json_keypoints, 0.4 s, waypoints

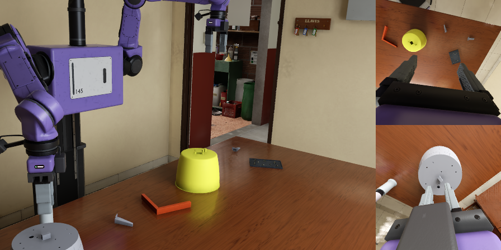R 588 -502 222, 0 0 -100, 77 -64 -1, 30. L 405 426 522, 0 0 -100, 0 100 0, 94. Base. Camera 1289 -927 619, -58 77 -26, 79 61 4
{"right": {"points": [588.1, -502.2, 342.2, 568.6, -485.8, 222.3, 606.9, -517.5, 222.0]}, "left": {"points": [405.0, 426.5, 642.3, 405.4, 483.4, 522.3, 405.4, 369.4, 522.4]}, "base": [0.0, 0.0, 0.000]}

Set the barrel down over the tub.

{"right": {"points": [590.5, -505.7, 318.3, 565.7, -499.8, 198.4, 613.9, -512.0, 198.2]}, "left": {"points": [404.9, 426.3, 642.4, 405.3, 483.2, 522.3, 405.4, 369.2, 522.4]}}
